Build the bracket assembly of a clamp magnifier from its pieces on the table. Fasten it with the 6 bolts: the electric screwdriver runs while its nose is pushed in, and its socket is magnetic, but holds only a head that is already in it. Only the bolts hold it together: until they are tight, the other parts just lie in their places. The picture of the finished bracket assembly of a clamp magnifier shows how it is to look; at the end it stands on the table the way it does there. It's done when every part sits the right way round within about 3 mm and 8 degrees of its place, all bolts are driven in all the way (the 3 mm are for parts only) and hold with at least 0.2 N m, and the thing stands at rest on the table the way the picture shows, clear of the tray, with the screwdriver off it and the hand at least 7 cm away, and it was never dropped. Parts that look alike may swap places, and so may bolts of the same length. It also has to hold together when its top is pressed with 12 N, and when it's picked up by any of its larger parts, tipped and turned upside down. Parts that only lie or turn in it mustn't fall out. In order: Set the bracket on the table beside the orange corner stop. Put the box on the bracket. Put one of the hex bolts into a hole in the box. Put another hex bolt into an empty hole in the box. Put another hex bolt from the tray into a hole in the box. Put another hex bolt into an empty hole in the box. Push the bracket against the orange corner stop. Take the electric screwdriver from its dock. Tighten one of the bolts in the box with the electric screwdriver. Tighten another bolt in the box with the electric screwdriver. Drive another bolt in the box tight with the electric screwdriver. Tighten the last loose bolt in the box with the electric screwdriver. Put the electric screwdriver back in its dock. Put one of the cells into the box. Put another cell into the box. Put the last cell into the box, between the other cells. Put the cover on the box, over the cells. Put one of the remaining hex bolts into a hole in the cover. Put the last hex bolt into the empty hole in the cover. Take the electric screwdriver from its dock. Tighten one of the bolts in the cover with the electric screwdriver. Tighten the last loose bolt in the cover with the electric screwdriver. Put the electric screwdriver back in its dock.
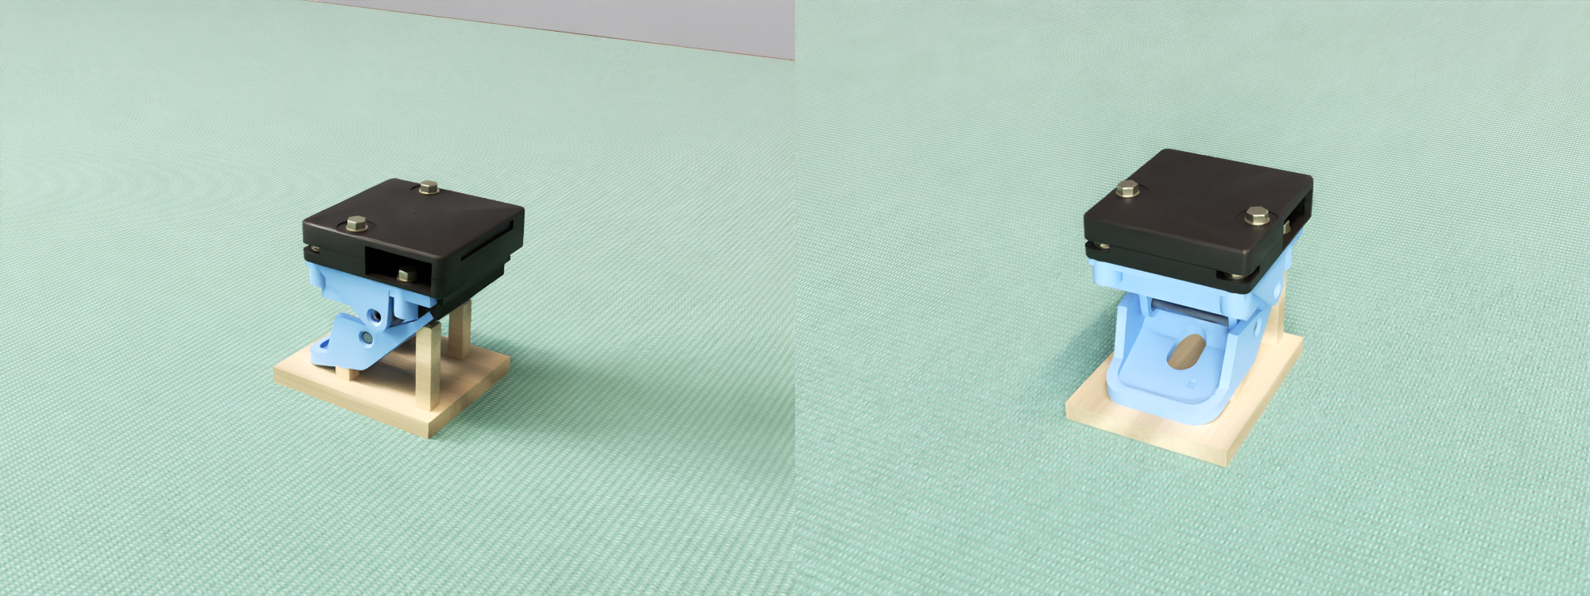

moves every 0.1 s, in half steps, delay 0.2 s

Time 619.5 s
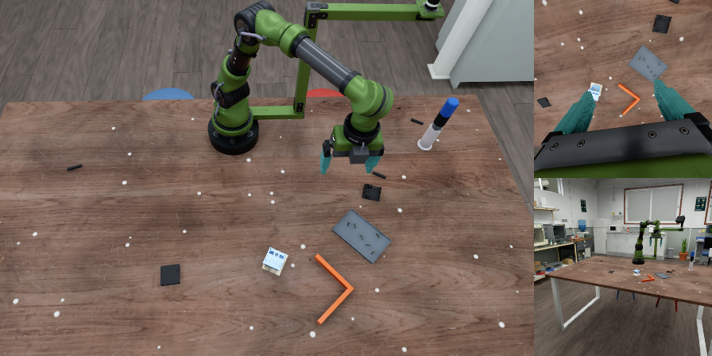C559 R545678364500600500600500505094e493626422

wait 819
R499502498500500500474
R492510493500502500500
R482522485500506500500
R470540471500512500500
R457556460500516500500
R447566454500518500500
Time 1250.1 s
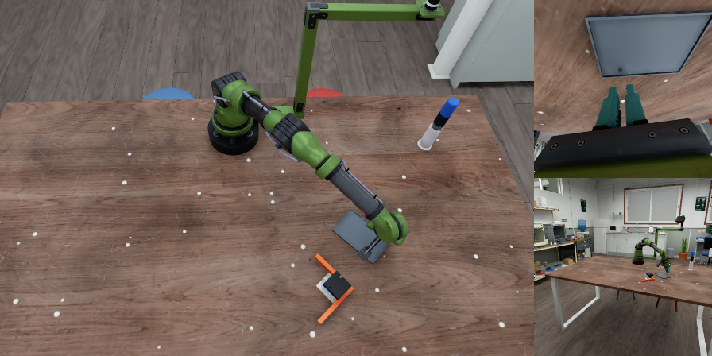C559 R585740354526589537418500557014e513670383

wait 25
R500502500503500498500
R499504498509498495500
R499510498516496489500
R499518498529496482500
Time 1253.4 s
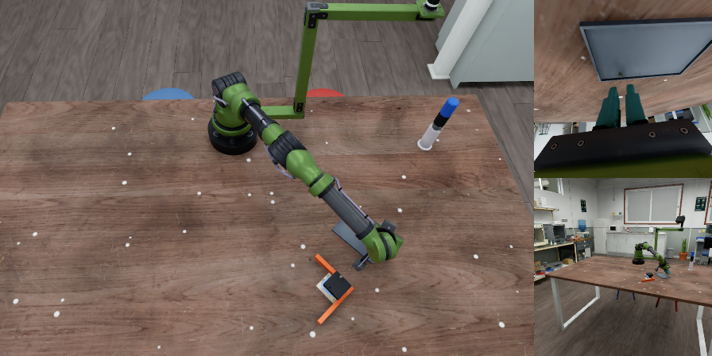C559 R585744353535577554416500554014e513683378

R500516500508498493500
Re509536509
R500502500e507520505
hold
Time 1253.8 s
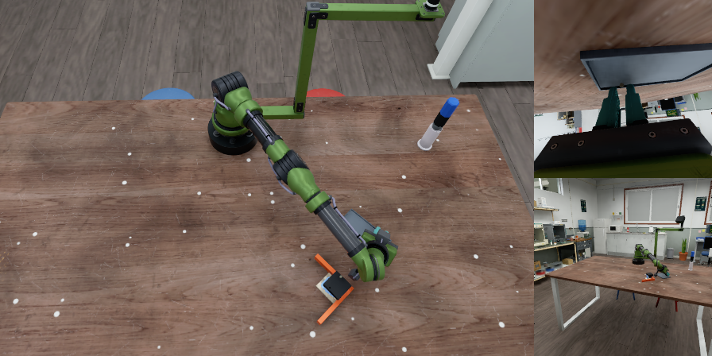C559 R584748353540565565415500552014e516702378

hold
hold
hold
hold
hold
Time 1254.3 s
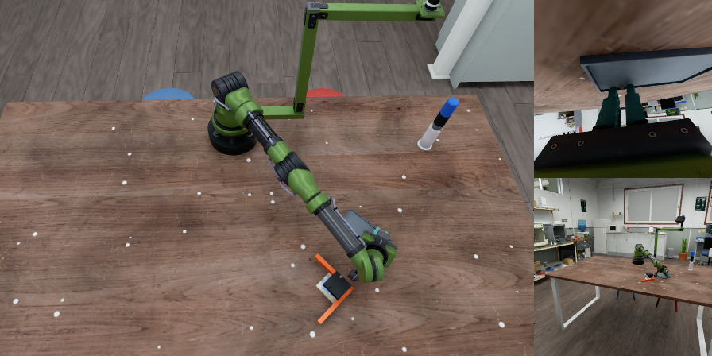C559 R584749353540564565415500552014e517704379

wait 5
R500502500500500500496
hold
R500500500500500500496
R500500500500500500505
R500500500500500500505
hold
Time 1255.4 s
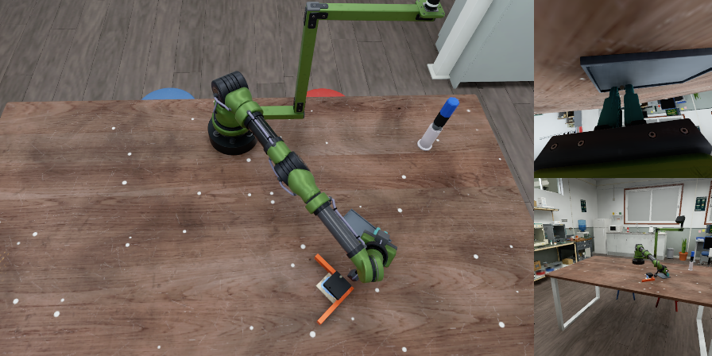C559 R584749353540564565415500552010e517704379

hold
hold
R500500500500500500505
hold
hold
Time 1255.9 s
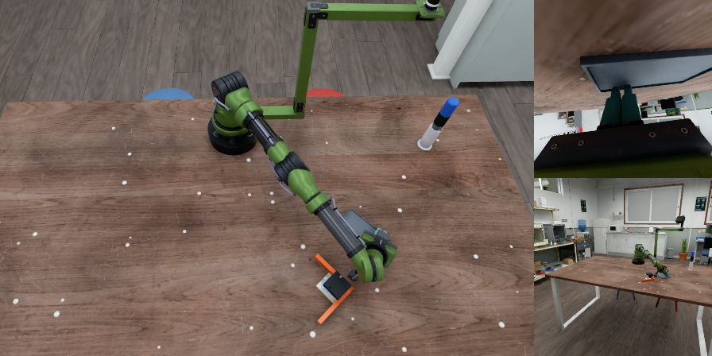C559 R584749353540564565415500552006e517704379

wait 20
R500498500
R500494500
R500488500e494476494
R499472498497502506500
R498458497493506516500
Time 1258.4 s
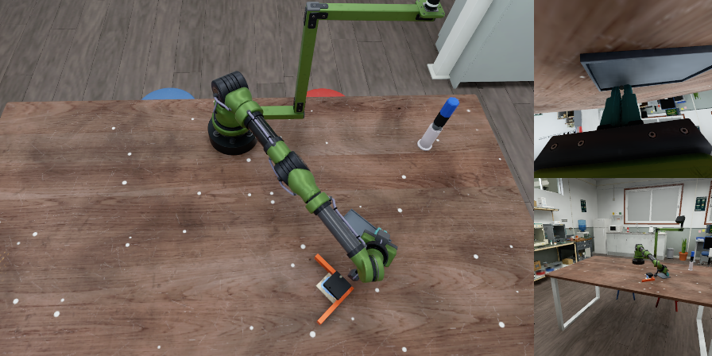C559 R585748353540564565415500552006e517704379

R494448494485514531500
R491444491481524545500
R488448486481536552500
R485458481484546553500
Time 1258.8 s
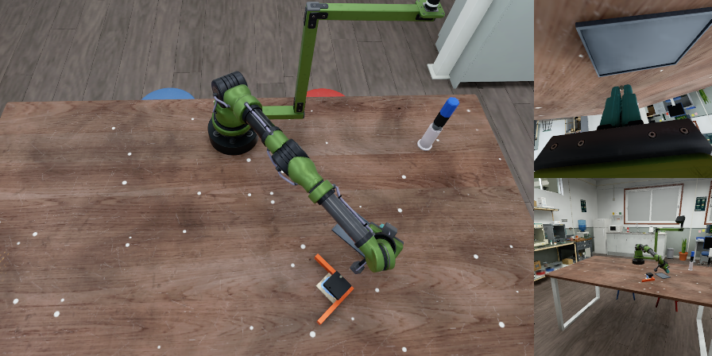C559 R584738352533575557420491559006e515689378

R480466477484552550500
R477470476486558545500
R476476474487562539500
R475482472487564535500
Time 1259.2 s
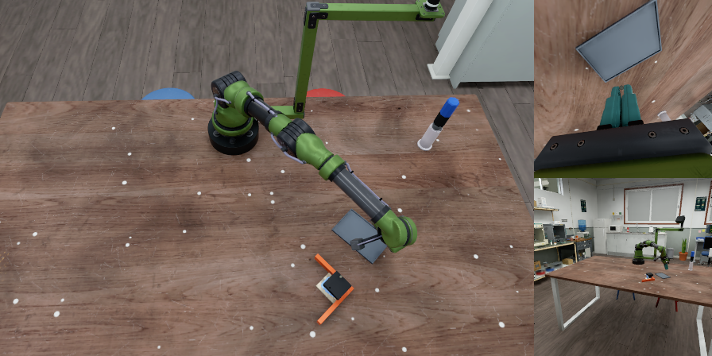C559 R580730348517591537453475584006e518676383

R475486472490566531500
R475488472490566526500
R472490470488568523500
R472492470487570518500
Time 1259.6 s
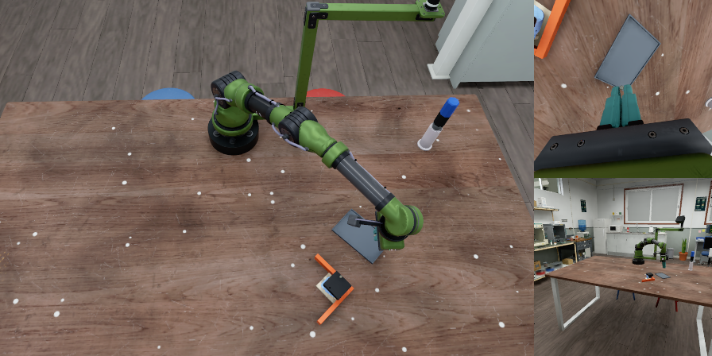C559 R575726342508597523505477597006e518669387

R472494470488572516500
R470496471489572513500
R470496471491572509500
R470498471491574505500
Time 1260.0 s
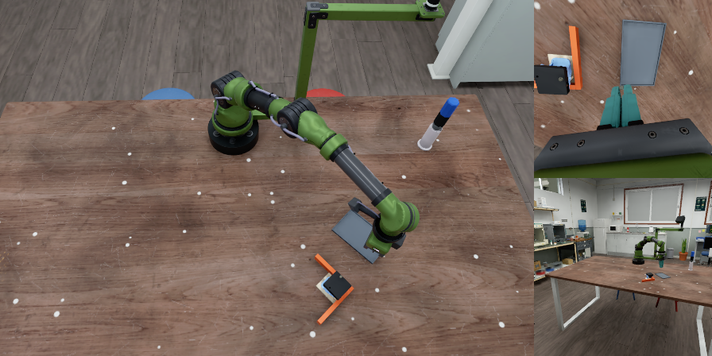C559 R568724335504599511556489582006e517664389

R467500470490576503500
R467500470492574502500
R467502470495574498500
R467502470495576496500
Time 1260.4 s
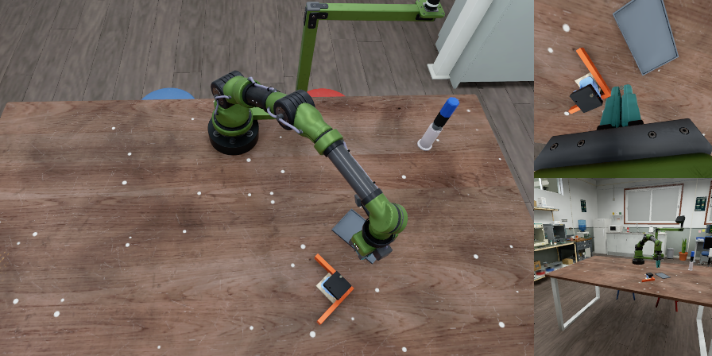C559 R562724329503600502591496541006e515659391

R467502470498576492500e479486496
R467504470500576491500
R468504472502574487500
R468506475506572485500
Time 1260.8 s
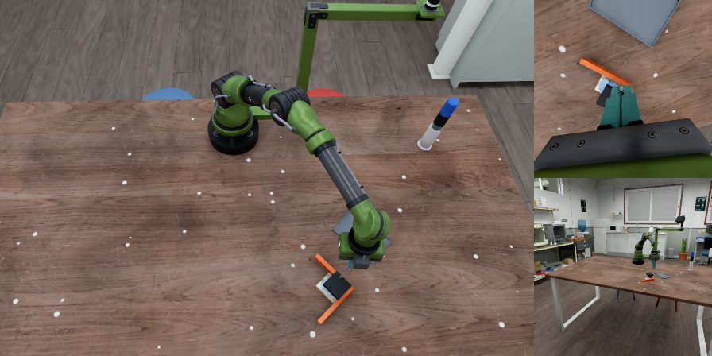C559 R554724322507600497599493485006e512656391

R468506475509572483500
R470506475513570482500
R470508475517566481500
R471510477523564476500
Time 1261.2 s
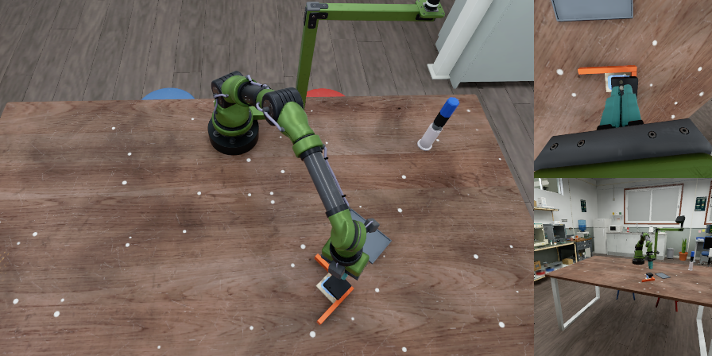C559 R548725316516599496575485436006e508654389

R475512480530558472500
R477516483534548467500
R484524488529532470500
R491528491522518478500
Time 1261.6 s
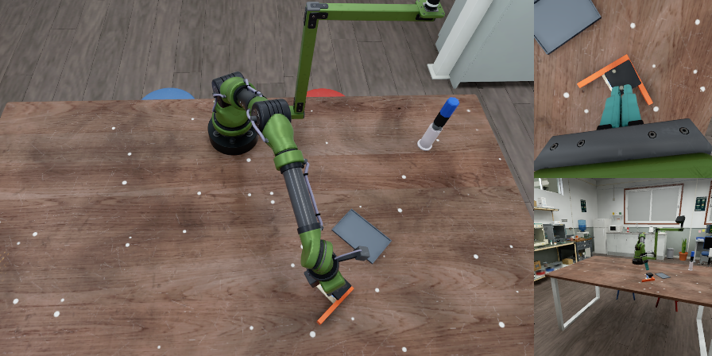C559 R542728312534594504536491407006e502657384

R498524497512508489500
R499516498
hold
hold
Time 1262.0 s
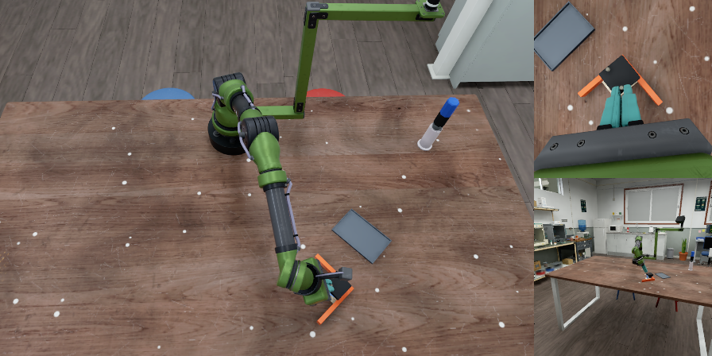C559 R540733310547587511523500403006e496664377

R500500500
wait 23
R500502500500502500500
R500504500
R501506502500502500500
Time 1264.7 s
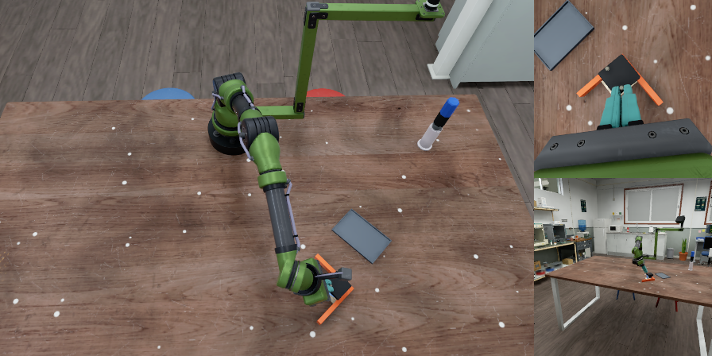C559 R540734310547588511522500403006e496664377

hold
R500504500
R500504500
R500506500
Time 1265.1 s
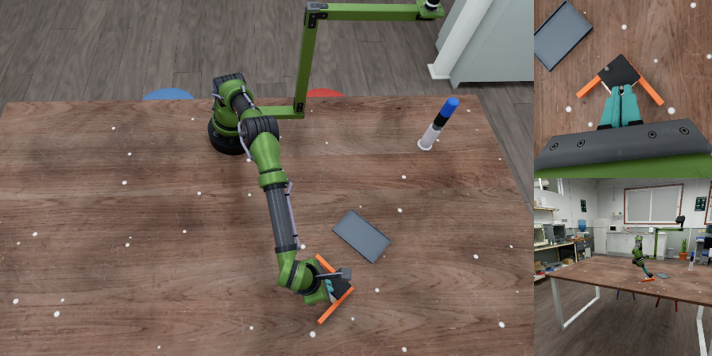C559 R540735310547587510522500402006e496663377

R500504500
R500504500501500502500
R497502499498500505500
R499500498497500504500
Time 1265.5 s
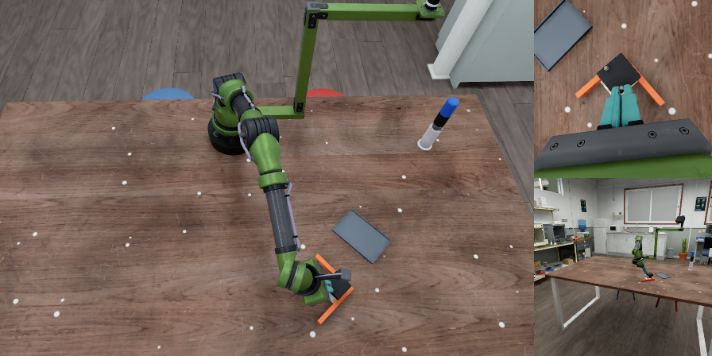C559 R540735310547588510522500402006e496664377

R500498500496500500500
R502500499495500496500
R502500499499500494500
R500500500503500494500
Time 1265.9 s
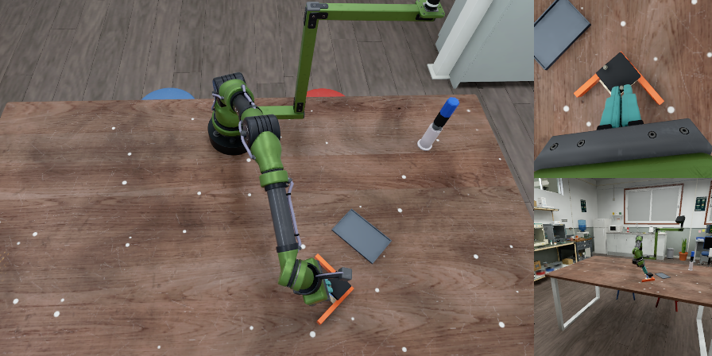C559 R540736310546588508522498402006e496663378

R501498502506500494500
R501500502506500499500
R501502502506500503500
R500500500505500504500
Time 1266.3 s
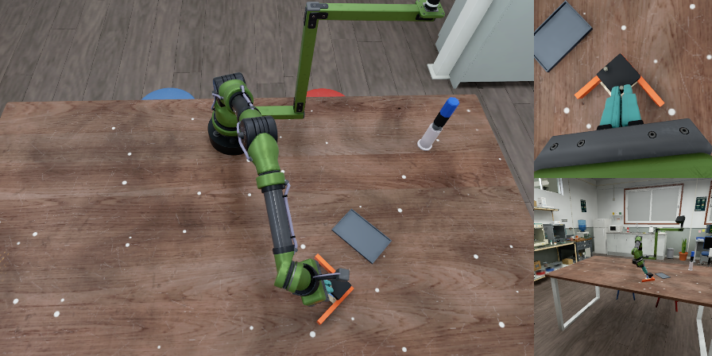C559 R540735310550586511522500402006e495664377

R498500501501500506500
R500500500497500506500
R499500498495500503500
R499500498496500500500
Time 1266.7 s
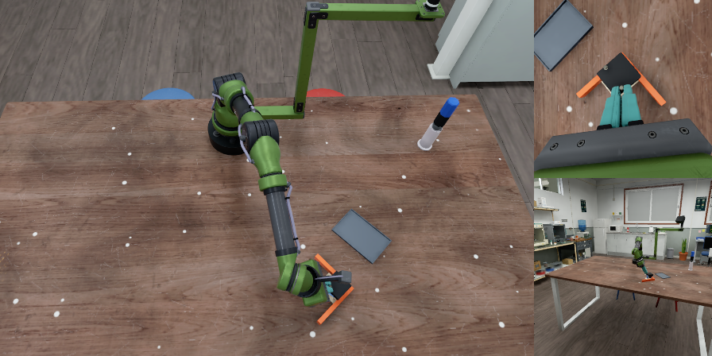C559 R540736310546588512521502402006e496665377

R500502500498500497500
R503504501500500496500
R500502500
hold
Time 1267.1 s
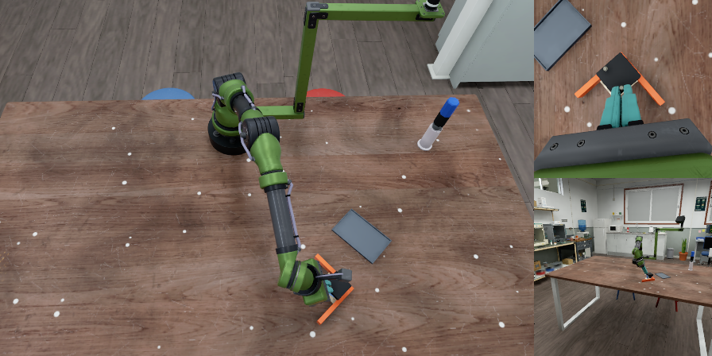C559 R540736310547588510521500402006e496664377

hold
hold
hold
hold
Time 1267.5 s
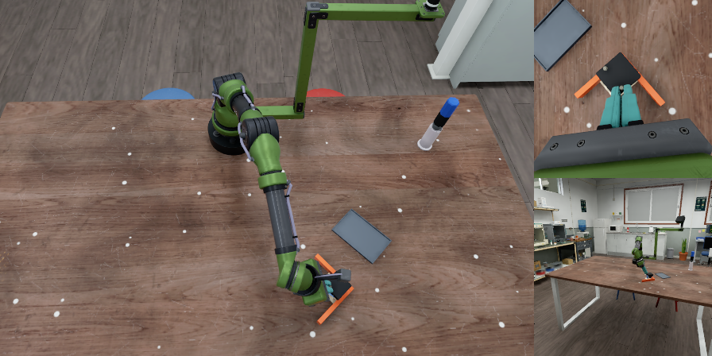C559 R540736310547588510521500402006e496664377

hold
hold
hold
hold
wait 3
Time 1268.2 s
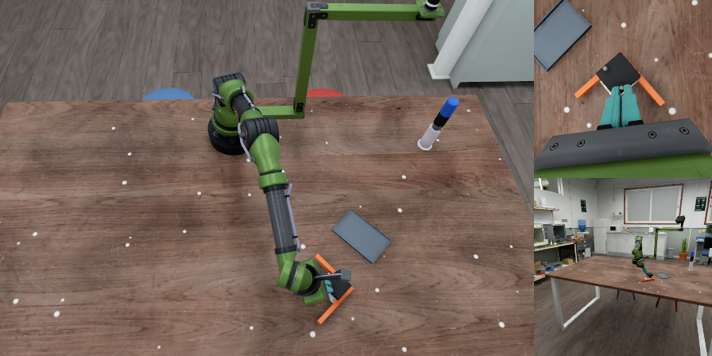C559 R540736310547588510522500402006e496664377

hold
hold
hold
hold
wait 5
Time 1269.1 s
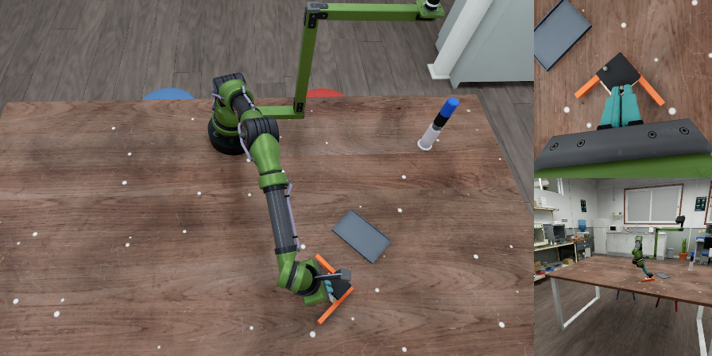C559 R540736310547588510521500402006e496664377

hold
hold
hold
hold
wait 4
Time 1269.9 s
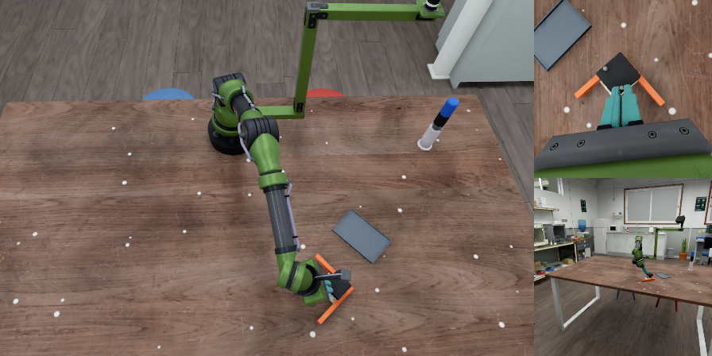C559 R540736310547588510521500402006e496664377

hold
hold
hold
hold
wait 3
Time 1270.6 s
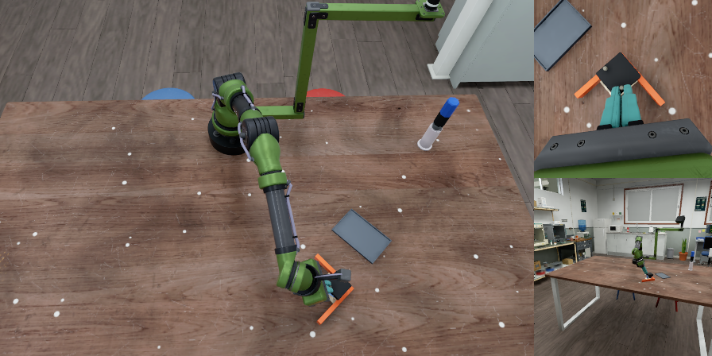C559 R540736310547588510521500402006e496664377

hold
hold
hold
hold
hold
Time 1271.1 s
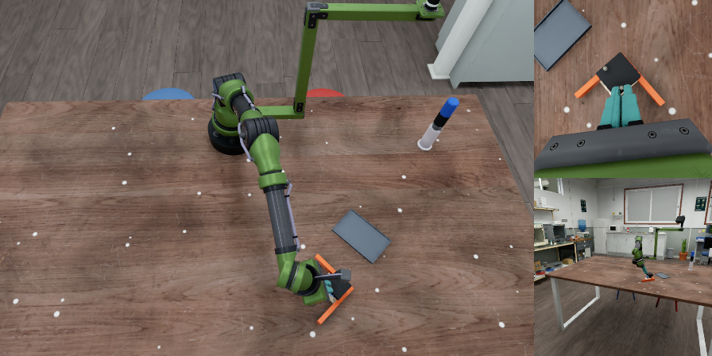C559 R540736310547588510521500402006e496664377

hold
hold
hold
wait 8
R500500500500500500514
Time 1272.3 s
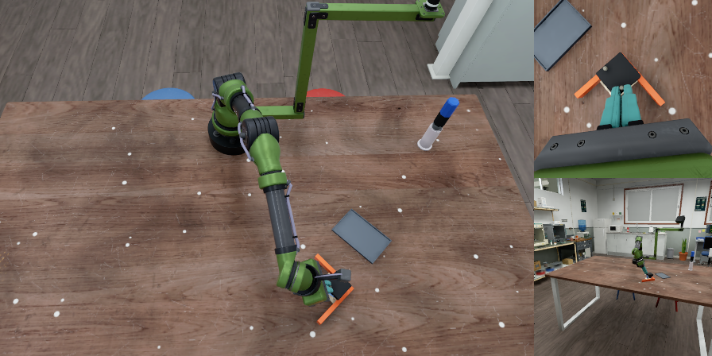C559 R540736310547588510521500402006e496664377

R500500500500500500504
hold
R500498500
R500492500500500500495
R500480500
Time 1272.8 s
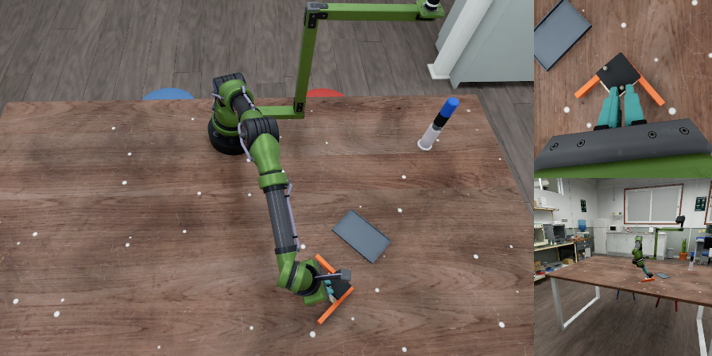C559 R540736310547588510521500402014e496664377

R504470503500500500540
R515468515502498499540
R528468530504494495540
R546476550505492493527
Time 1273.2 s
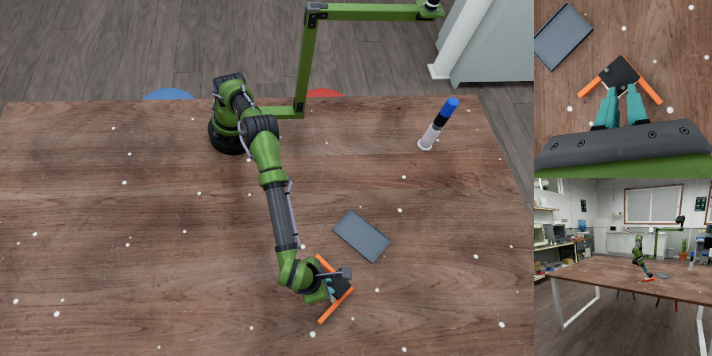C559 R540732310547588510522500402024e496662378

R559482565507490492500
R565488576507488492500
R568490581506486490500
R567492584506488490500
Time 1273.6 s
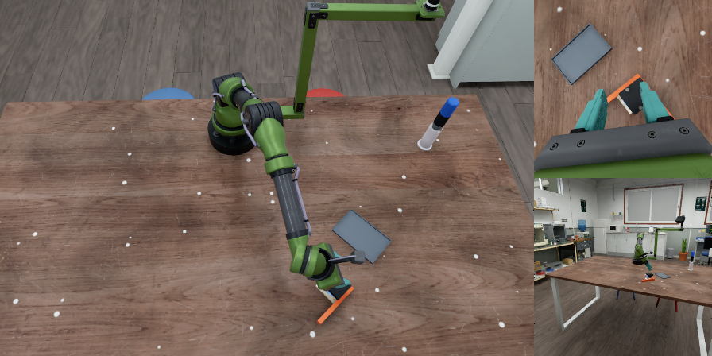C559 R549727320550585516527502404060e498656383

R567490584508488489500
R565490583509488491500
R559490582507488492500
R559490582506490490500
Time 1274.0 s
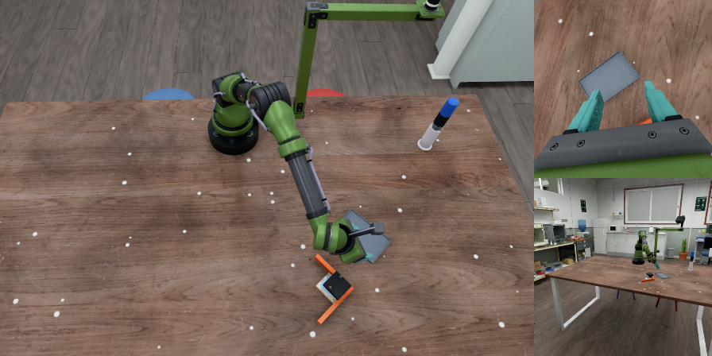C559 R564725338555580525536504407066e501650389

R559488582506490490500
R559490582506490490500
R558492580506490490500
R559492582506488490500
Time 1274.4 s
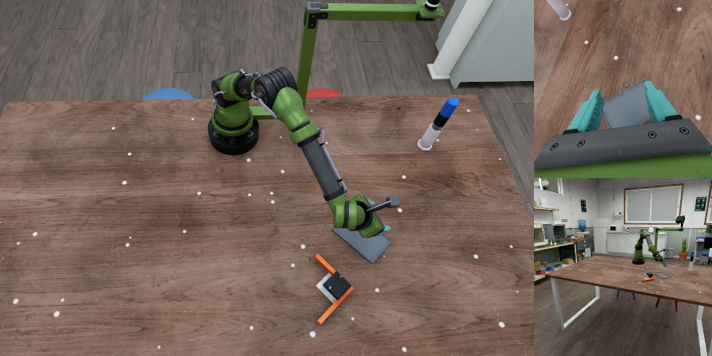C559 R577722356558574533544505410066e504645395

R559490582506488490500
R559490582506490490500
R559490582505492488500
R559490582505492488500
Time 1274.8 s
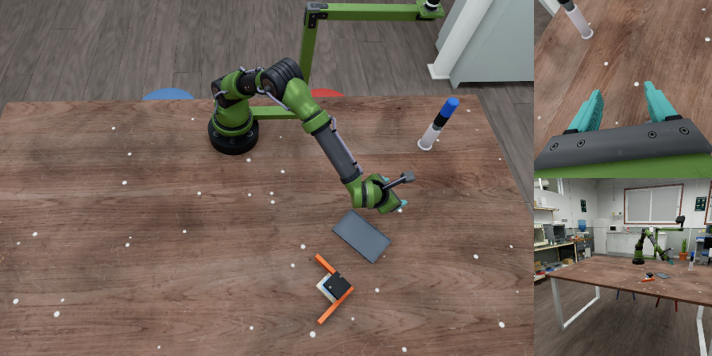C559 R590721374560568541551506414066e508644399

R558490580508490489500
R559488582508490489500
R560488583505490488500
R559488586504490486500
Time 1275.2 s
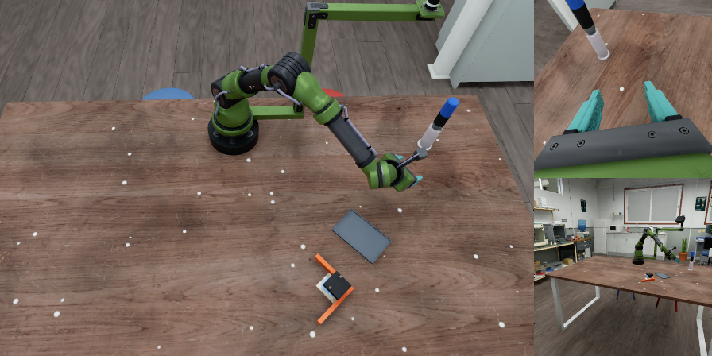C559 R603718392563561548558505418066e512644403

R559490589506490485500
R553490587507492487500
R546490578505494488500
R532492558504494491500
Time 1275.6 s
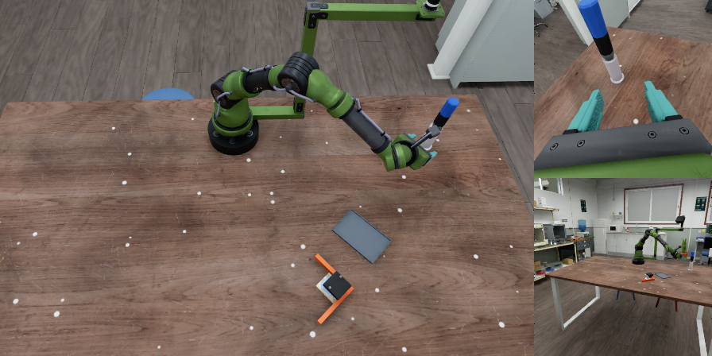C559 R616716410564553555564502423066e517646406

R520496537
R509498516501498497500
hold
hold
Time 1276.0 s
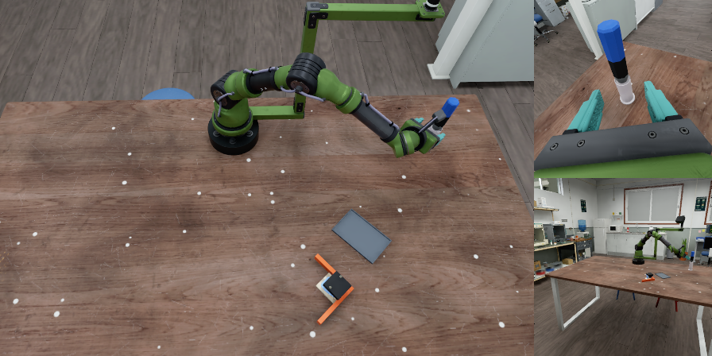C559 R624715423565548559567500426066e521648408

hold
hold
hold
hold
